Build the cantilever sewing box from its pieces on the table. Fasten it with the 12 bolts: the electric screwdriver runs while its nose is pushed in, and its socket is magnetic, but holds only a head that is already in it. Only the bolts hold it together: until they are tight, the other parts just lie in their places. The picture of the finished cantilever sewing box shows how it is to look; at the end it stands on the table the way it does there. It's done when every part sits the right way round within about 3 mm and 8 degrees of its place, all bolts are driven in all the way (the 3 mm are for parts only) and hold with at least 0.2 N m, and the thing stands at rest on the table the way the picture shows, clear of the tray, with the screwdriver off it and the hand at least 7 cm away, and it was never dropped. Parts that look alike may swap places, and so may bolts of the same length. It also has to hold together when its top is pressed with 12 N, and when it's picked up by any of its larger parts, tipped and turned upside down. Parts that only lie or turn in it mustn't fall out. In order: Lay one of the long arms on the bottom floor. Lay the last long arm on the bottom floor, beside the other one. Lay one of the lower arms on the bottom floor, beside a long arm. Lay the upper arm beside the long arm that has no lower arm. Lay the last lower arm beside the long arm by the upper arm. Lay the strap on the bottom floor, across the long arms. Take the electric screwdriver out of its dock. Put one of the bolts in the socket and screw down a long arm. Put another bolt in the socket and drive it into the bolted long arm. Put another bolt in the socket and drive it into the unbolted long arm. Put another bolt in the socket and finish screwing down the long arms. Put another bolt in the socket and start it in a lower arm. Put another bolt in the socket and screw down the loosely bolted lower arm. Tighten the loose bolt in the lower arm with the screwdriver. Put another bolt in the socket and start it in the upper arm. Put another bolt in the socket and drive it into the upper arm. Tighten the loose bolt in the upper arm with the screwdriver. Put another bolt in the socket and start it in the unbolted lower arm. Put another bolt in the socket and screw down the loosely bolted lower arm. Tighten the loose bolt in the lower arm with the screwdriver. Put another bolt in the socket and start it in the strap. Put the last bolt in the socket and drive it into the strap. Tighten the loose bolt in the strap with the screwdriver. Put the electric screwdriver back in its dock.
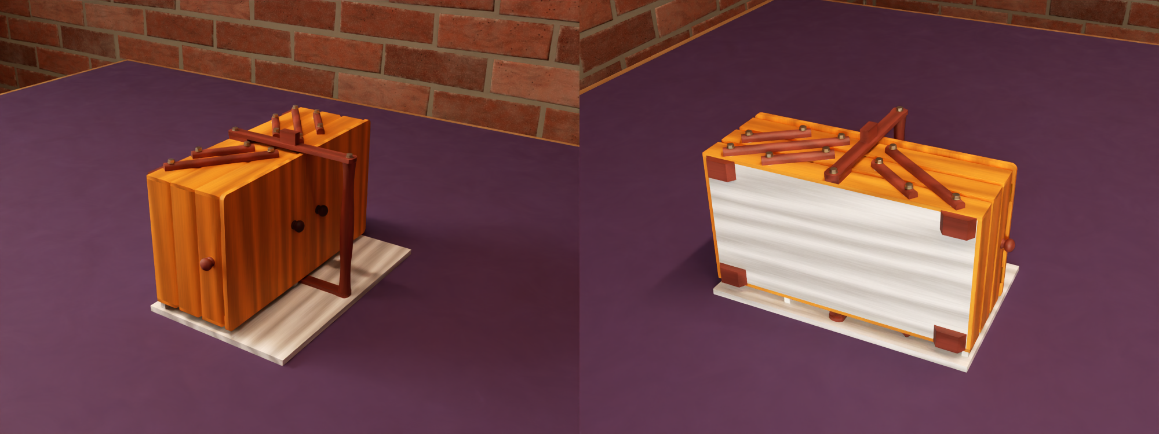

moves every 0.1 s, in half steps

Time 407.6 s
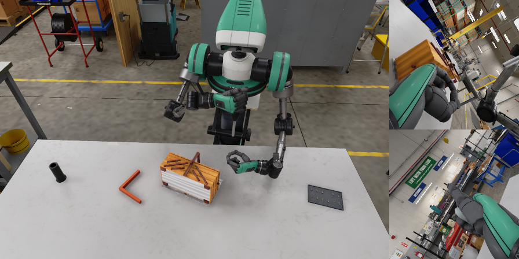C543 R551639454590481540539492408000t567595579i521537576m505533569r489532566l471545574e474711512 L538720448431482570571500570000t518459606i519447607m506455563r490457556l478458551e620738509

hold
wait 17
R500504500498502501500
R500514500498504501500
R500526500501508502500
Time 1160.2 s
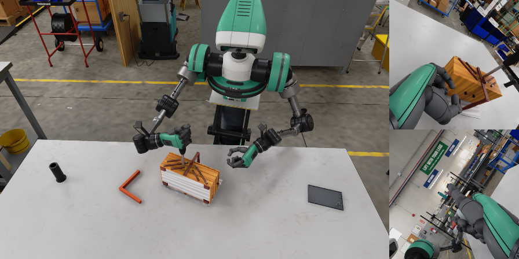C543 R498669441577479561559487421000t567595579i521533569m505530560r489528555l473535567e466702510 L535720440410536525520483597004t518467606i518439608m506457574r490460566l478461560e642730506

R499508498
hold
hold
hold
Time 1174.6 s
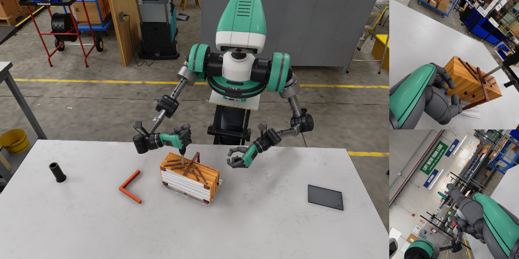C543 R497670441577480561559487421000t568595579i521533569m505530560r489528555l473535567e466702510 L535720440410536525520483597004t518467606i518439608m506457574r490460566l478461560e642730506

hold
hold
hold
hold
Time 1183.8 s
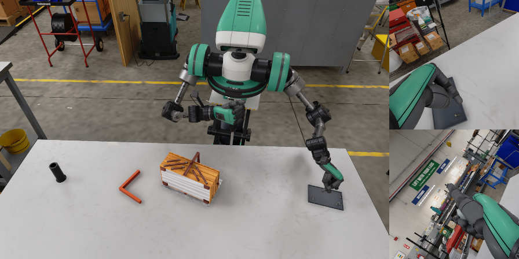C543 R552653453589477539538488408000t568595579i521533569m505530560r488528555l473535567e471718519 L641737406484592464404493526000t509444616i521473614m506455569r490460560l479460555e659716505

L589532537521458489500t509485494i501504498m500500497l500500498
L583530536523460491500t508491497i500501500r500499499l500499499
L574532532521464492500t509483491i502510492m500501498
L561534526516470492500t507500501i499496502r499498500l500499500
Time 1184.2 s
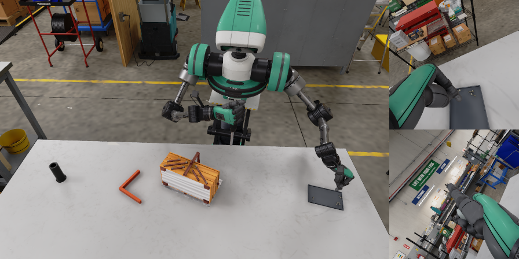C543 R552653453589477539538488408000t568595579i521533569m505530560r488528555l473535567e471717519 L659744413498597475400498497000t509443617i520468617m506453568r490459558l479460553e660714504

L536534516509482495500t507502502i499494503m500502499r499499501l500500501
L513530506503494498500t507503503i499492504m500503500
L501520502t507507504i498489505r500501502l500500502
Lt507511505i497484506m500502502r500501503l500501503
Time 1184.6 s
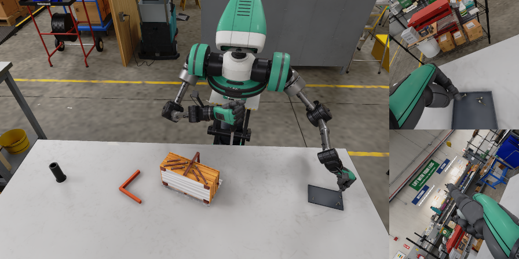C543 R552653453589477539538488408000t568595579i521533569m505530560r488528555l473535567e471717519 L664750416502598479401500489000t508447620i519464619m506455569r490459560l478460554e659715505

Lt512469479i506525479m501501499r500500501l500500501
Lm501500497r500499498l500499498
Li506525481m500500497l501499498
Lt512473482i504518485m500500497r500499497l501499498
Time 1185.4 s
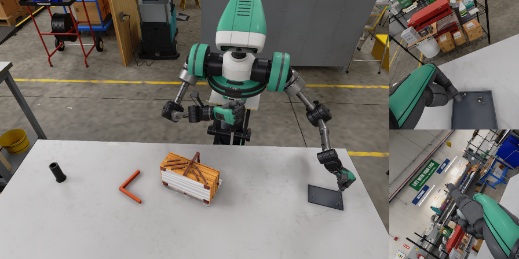C543 R552653453589477540538488408000t568595579i521533569m505530560r488528555l473535567e471717519 L664750415502598479401500489000t509445619i520468618m506453569r490458558l478459553e659715505

Li497482508m500503503r500501505l501501505
Lm500502503r500501505
Lm500501503l500500503
Lt507506503
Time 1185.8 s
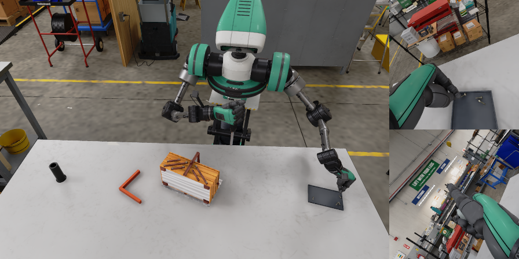C543 R552653453589477540538488408000t568595579i521533569m505530560r488528555l473535567e471717519 L664750415502598479401500489000t508452622i519459622m506456573r490460565l479460559e659715505

Lm500500502r500500501
Lr500500501
hold
hold
hold
Lt507504502
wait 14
L500500500
L501508497500496500500
L500516496500494500500
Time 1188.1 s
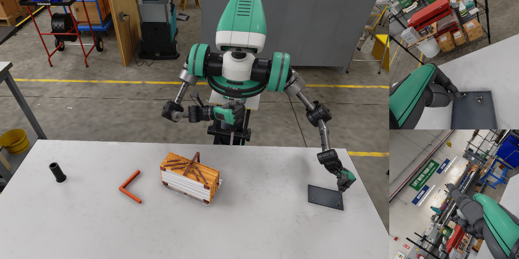C543 R552653453589477540538488408000t568595579i521533569m505530560r488528555l473535567e471717519 L664751415503598479401500488000t508452623i518458623m506456574r490460566l479460559e659715504

L498520497500492500500
L501518497
L500516500500496500500
L500510500500502500500
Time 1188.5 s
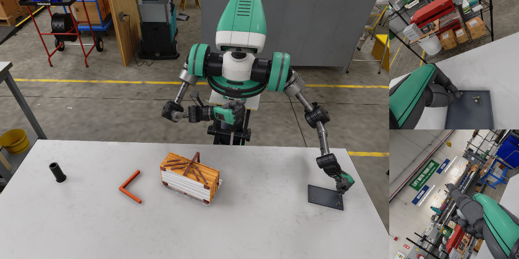C543 R552653453589477539538488408000t568595579i521533569m505530560r488528555l473535567e471717519 L664755415503598480401500484000t508452623i518458623m506456574r490460566l479460559e656717503

L501504497500512500500
L503500493500522500500
L503500493500532500500e527484521
L502498492498538501500
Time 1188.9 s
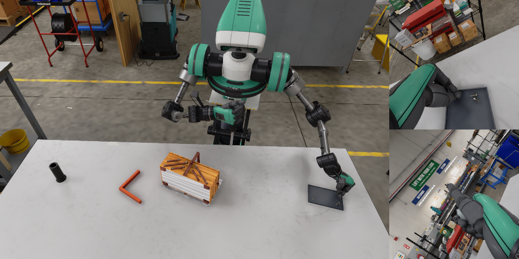C543 R551653453589477539538488408000t568595579i521533569m505530560r488528555l473535567e471717519 L664756413501598480400500498000t508452623i518458623m506456574r490460566l479460559e659715506

L502498492498542501500
L501498494500542500500
L501498494500542500500
L499500494500542500500m500500498r500500499l500500499
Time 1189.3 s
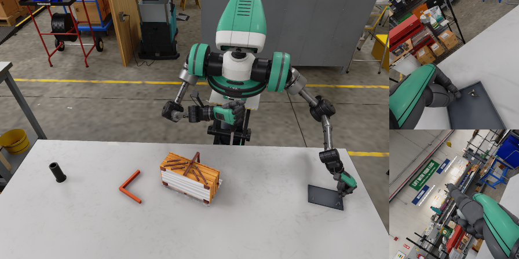C543 R551653453589477540538488408000t568595579i521533569m505530560r488528555l473535567e471717520 L664756412494598481404500528000t508452623i518458623m506456574r490460566l479460559e665712511

L499500494500542500500m500500499
L499498494498542501500t513462476i508534473m500500498r500500498l500500499e526474524
L499498494498542501500t507505502i498492503
L499498494500542500500t507507503m500501500r500500501
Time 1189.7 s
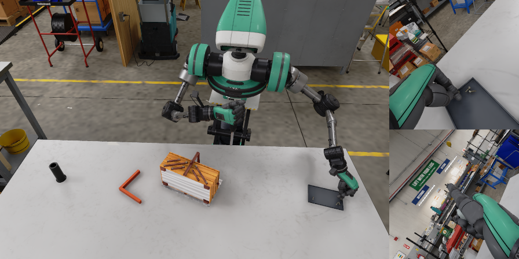C543 R552653453589477540538488408000t568595579i521533569m505530560r488528555l473535567e471717520 L663756410489598483417500556000t508448621i519463620m506455572r490460564l479460558e670707516

L500500496500542500500m500501501l500500501
L500500496498542501500
L497500495498542501500m500500501
L497500495500542500500t512467480i507530477m500500497r500500497l500500498
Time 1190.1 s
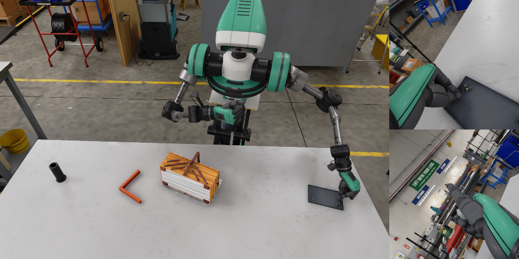C543 R552653453589477540538488408000t568595579i521533569m505530560r488528555l473535567e471717520 L663756409484598487438500578000t507451622i518458622m506456573r490460566l478460559e673703519

L497500495500542500500t511471484i506527482
L497500495500542500500t510476487i504521486r500500497l501500497
L499498494498540501500i503515489m500500497r500500497l501499498
L498500497500540500500t507510504i497483507l500499498
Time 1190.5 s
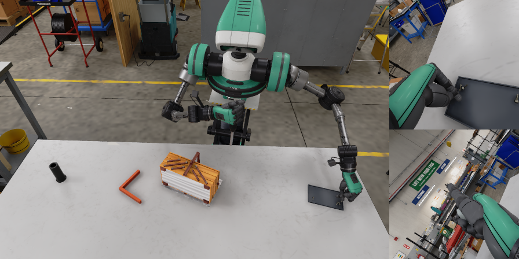C543 R551653453589477539538488408000t568595579i521533569m505530560r488528555l473535567e471717520 L662756409481598492464500593000t508446619i520466618m506455571r490460562l479460556e675699519

L496500498500542500500m500502498r500499500l499500500
L493500497500544500500m500502501r500500503l500501502
L493500497500542500500t511471483i505524483l501501503
L492500498500542500500t512469482i506525482m500500499r500499499l501500499
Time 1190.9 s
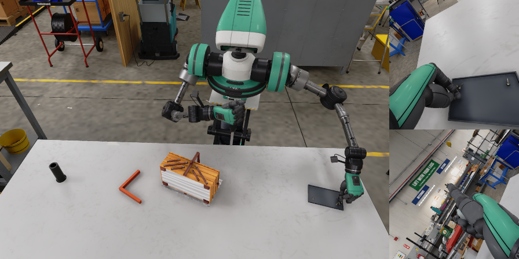C543 R551653453589477539538488408000t568595579i521533569m505530560r488528555l473535567e471717520 L660756408480598499493500600000t508448620i519462620m506456571r490460563l479461557e675697516

L493498500500542500500i505523483m501500497r500500497
L493498500500542500500t511474484m501500497r500500497
L494500501500544500500t511474484m500500497r500500497l500500498
L494500501500544500500t507512506i497482508m500500497l500499498
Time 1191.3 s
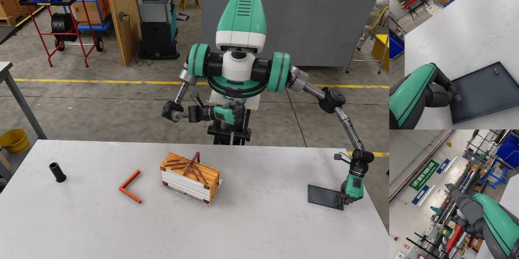C543 R552653453589477539538488408000t568595579i521533569m505530560r488528555l473535567e471717520 L659756408481598505524500597000t508444618i520468617m506454569r490459560l479460555e673700512

L493500500500542500500m500502499r500499501l500499500
L493498500500538500500t513470480i506524481m500503500l500500501
L492498502500528500500t513466477i507529477m500501499r500499499l500500499
L493498504500518500500i506526479m500500497l500499498
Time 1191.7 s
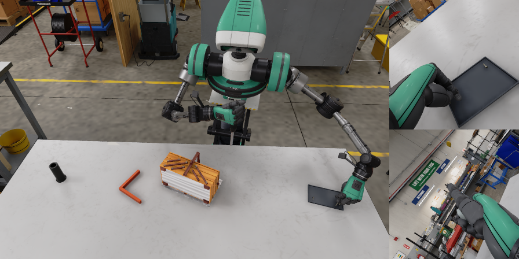C543 R552653453589477539538488408000t568595579i521533569m505530560r488528555l473535567e471717520 L658756408482598510548500588000t508444618i520468617m506454568r490458560l479460554e669702506

L493500507t507513506i497481508m500501499l500500499
L491498505t507512507i496478512m500503503r500501503l501501503
L494498506t512474483i503513489
L495496503t513469479i505522482m500502499r499500500l501500500
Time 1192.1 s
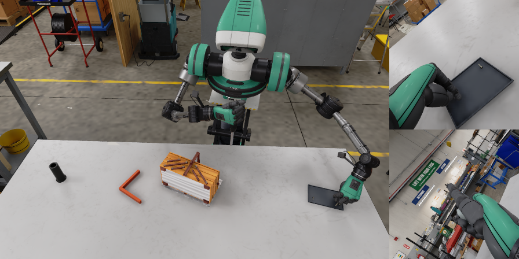C543 R552653453589477540538488408000t568595579i521533569m505530560r488528555l473535567e471717520 L656756409483598511551500586000t509445619i520466619m506455569r490459561l479460555e669702506

L498492501t506512505i497484507m500501500r499500500l500499500
L500486500m500503502r500500502l500500502
L504482500m500503504r500501504l500501503
L510480496m500501504l500501503
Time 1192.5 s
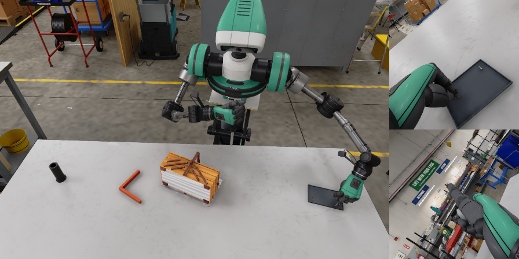C543 R552653453589477540538488408000t568595579i521533569m505530560r488528555l473535567e471717520 L656754409483598511551500586000t508450621i519461621m506456570r490459563l479460557e669701506

L513478494r500500502l500501502
L513480494m500500503r500500502
Ll500500501
L502496499
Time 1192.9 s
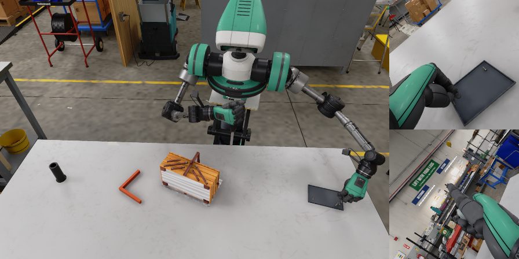C543 R552653453589477540538488408000t568595579i521533569m505530560r488528555l473535567e471717520 L658750408483598511551500586000t508451622i518459622m506456574r490460566l479461559e669700505

hold
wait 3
Lt505505502i498490503
Lt503513504i497483505
Lt506530506i496463506
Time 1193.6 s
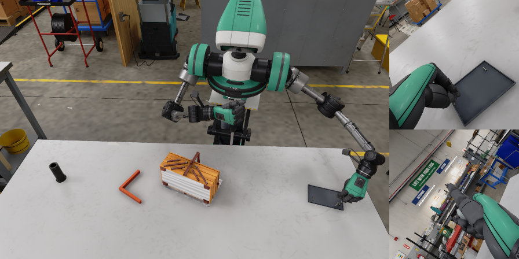C543 R552653453589477540538488408000t568595579i521533569m505530560r488528555l473535567e471717520 L658750408483598511551500586000t507457624i517452625m506457574r490460566l479461559e669700505

Lt506542504i496452504
Lt506544499i499457499
Lt503531496
Lt502519496i501485497
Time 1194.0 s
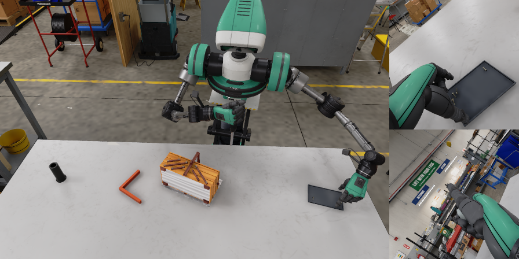C543 R552653453589477540538488408000t568595579i521533569m505530560r488528555l473535567e471717520 L658750408483598511551500586062t515506625i515402626m506456574r490460566l479461559e669700505

Li500490497
hold
hold
hold
Lt500496501i500505501
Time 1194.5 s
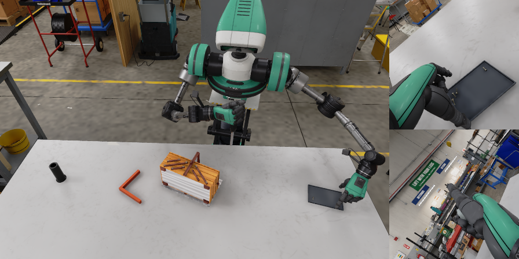C543 R552653453589477540538488408000t568595579i521533569m505530560r488528555l473535567e471717520 L658750408483598511551500586072t515512623i515394624m506456574r490460566l479461559e669700505

Lt500491501i500510502
Lt499487501i500511501
Lt500488499i500513496
Lt500489494i500512491
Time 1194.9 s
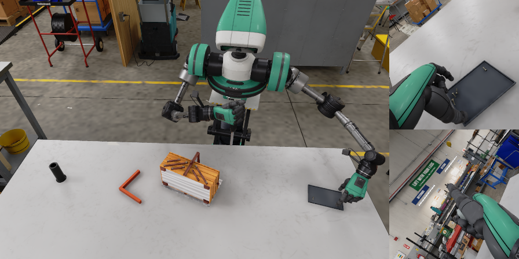C543 R552653453589477540538488408000t568595579i521533569m505530560r488528555l473535567e471717520 L658750408483598511551500586048t515497624i515412623m506456574r490460566l479461559e669700505

Lt500489487i501512484
Lt500489484i501510486
Lt501491488i502510492
Lt501489494i501510498
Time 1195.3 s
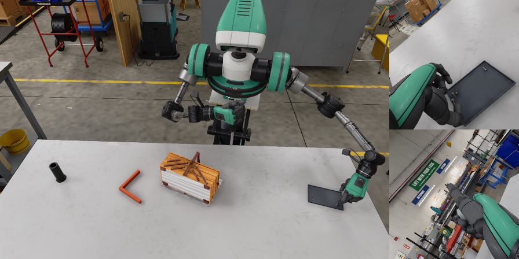C543 R552653453589477540538488408000t568595579i521533569m505530560r488528555l473535567e471717520 L658750408483598511551500586027t516483607i517426608m506456574r490460566l479461559e669700505

Lt501490498i501512500
Lt501489499i501512500
Li501508500
Lt501495500i501505500
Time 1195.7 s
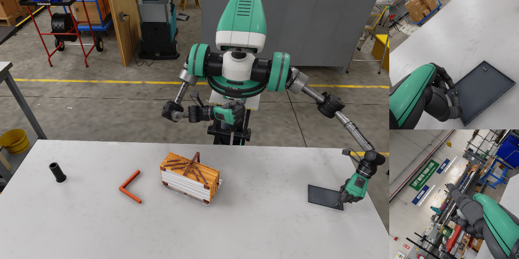C543 R552653453589477540538488408000t568595579i521533569m505530560r488528555l473535567e471717520 L658750408483598511551500586008t517471606i518439608m506457574r490460566l479461559e669700505

Lt500495500i500504500
Lt500496500i500502499
Lt500496497i501509496m500500499r500500499l500500499
Lt501488493i503516491m500500497r500500497l501500497
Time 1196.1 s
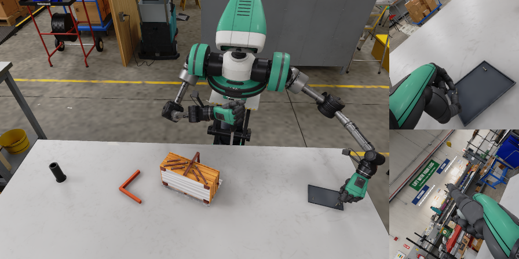C543 R552653453589477540538488408000t568595579i521533569m505530560r488528555l473535567e471717520 L658750408483598511551500586000t517465605i519445606m506457573r490460565l478461559e669700505

Lt502485491i504517489
Lt500504503i499493504m500500502r500500501l500500502
Lt500503503m500500502l500500502
Lt500503503m500500502
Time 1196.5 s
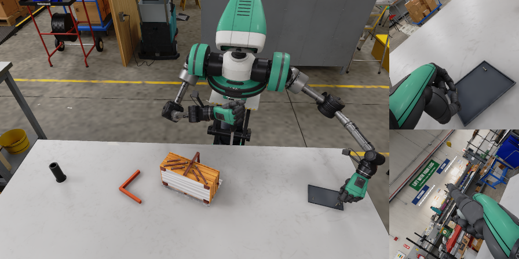C543 R552653453589477540538488408000t568595579i521533569m505530560r488528555l473535567e471717520 L658750408483598511551500586000t518464605i519445607m506457574r490460565l479461559e669700505

Li499497501r500500501l500500501
hold
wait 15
L501502502
L501510502
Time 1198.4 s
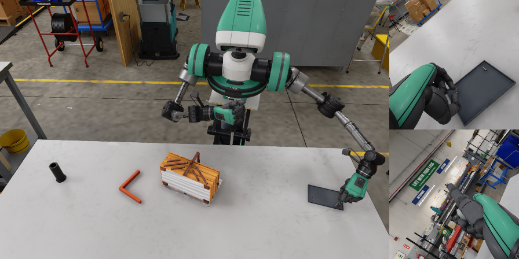C543 R552653453589477540538488408000t568595579i521533569m505530560r488528555l473535567e471717520 L658751408483598511551500586000t518464606i518442608m506457574r490460566l479461560e669700505

L500518500
L498520501
L500518500
hold
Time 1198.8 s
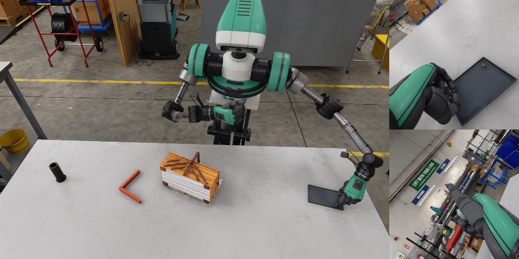C543 R552653453589477539538488408000t568595579i521533569m505530560r488528555l473535567e471717520 L658755408483598511551500586000t518464606i518442608m506457574r490460566l479461560e668702504

hold
hold
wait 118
Le496508500
L498498501e483528499
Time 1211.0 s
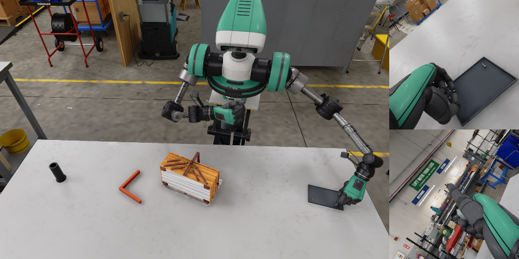C543 R552653453589477540538488408000t568595579i521533569m505530560r488528555l473535567e471717520 L658755408483598511551500586000t518464606i518442608m506457574r490460566l479461560e668703504

Le469546496
Le459552490
L500500500e454550486
Le451544481
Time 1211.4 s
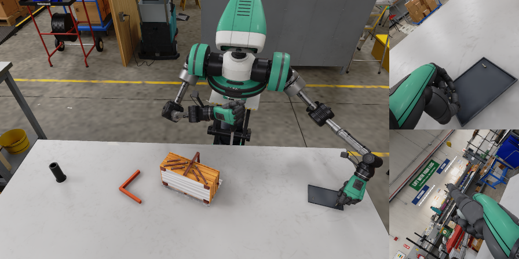C543 R552653453589477540538488408000t568595579i521533569m505530560r488528555l473535567e471717519 L658755408482598510551500586000t518464606i518442608m506457574r490460566l479461560e660712503

Le449538478
L500498500e445532475
Le442526470
Le450518472
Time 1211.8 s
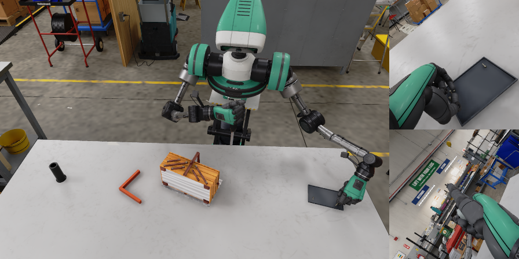C543 R552653453589477540538488408000t568595579i521533569m505530560r488528555l473535567e471717519 L658755408482598510551500586000t518464606i518442608m506457574r490460566l479461560e649720498

hold
hold
hold
hold
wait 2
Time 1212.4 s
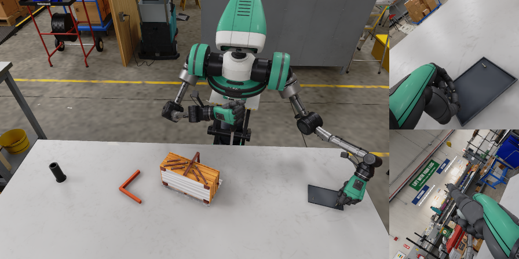C543 R551653453589477540538488408000t568595579i521533569m505530560r488528555l473535567e471718519 L658755408483598511551500586000t518464606i518442608m506457574r490460566l479461560e646720496

hold
hold
L500494500
L498482501
L491480496500486500500t500499500i500501500
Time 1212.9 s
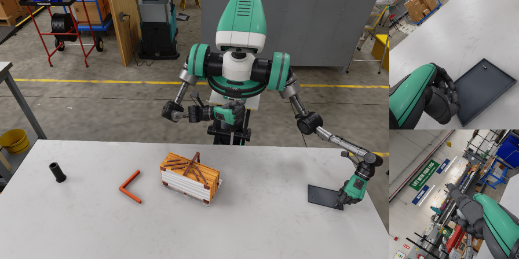C543 R552653453589477540538488408000t568595579i521533569m505530560r488528555l473535567e471718519 L658752408483598510551500586000t518464606i518442608m506457574r490460566l479461560e646720496

L478488490500466500500
L466498486498448501500e457546526
L460502485498438501500t500495498i501504498m500500499r500500498l500500498
L459504487500434500500t501490494i502509494m500500497r500500497l501500497
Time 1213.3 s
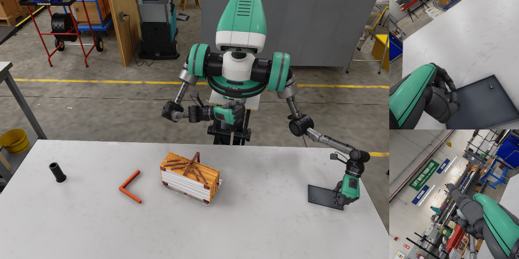C543 R552653453589477540538488408000t568595579i521533569m505530560r488528555l473535567e471718519 L652752405480598504521500598000t518462606i519443607m506457574r490460566l479461559e638728500

L461502494500432500500t502483489i503516489m500500497r500500497
L465500500500432500500t503480487i504518488m500500497r500500497l501499497
L468496508500434500500m500500497r500500497
L469492514500434500500t503480486i503518488m500500497r500500497l500500498
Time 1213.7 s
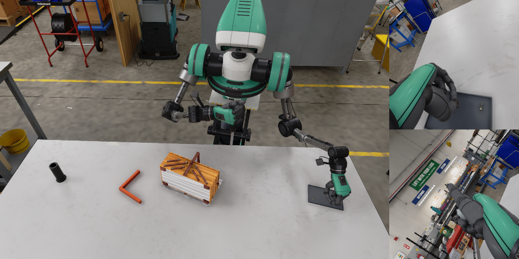C543 R552653453589477540538488408000t568595579i521533569m505530560r488528555l473535567e471718519 L644752405480598493467500594000t518458605i519448606m506457569r490460561l479460555e627736506

L470492523500432500500t504479485i504519487m500500497r500500497l500500498e460520527
L469492531502432499500i504519486m500500497l500500498e486516530
L471494537502434499500t504478484i504520485m500500497r500499497l500499498e499512529
L472498538502438499500t504478483m500500497l500499498e506506522
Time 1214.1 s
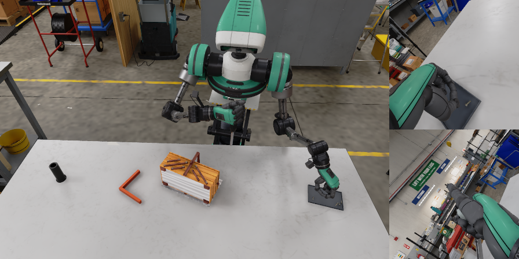C543 R552653453589477540538488408000t568595579i521533569m505530560r488528555l473535567e471718519 L639750410485598485431501572000t518457606i519448607m506457566r490460558l479460553e622739512

L474504537500444500500m500499498e508502516
L482514528502460499500i505521484r500499499l500499499
L492526514503482501500m500499499l500499499
L498526504t504477482m500499499r500499499
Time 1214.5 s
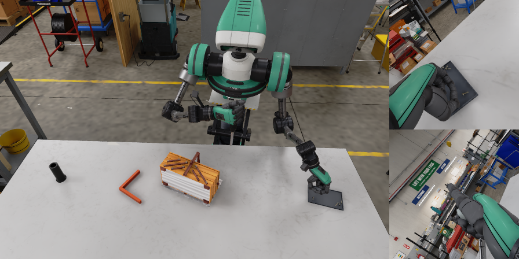C543 R551653453589477540538488408000t568595579i521533569m505530560r488528555l473535567e471717520 L635754415490598481413501549000t518458606i519448607m506456563r490458557l478458551e621740516

L501514502503500501500i505521483r500499499
R501498502 Lr500499499
hold
hold
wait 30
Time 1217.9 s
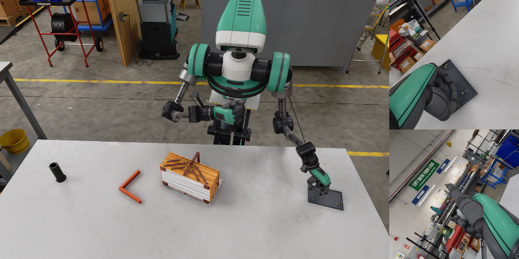C543 R552653453589477540538488408000t568595579i521533569m505530560r488528555l473535567e471717520 L635755415490598482413500549000t517457606i519448607m506455563r490457556l478458551e621740516

L497502495
L494508490497498499500
L491514485e505498492
L489518486500498500500
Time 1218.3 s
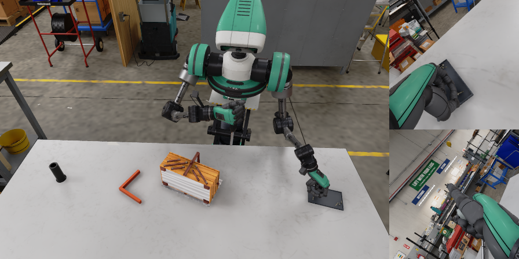C543 R551653453589477540538488408000t568595579i521533569m505530560r488528555l473535567e471718520 L634757413491598481413501548000t517457606i519448607m506455563r490457556l478458551e621740515

L492516486e506496491
L492514491500498500500
L497512495
L499510498
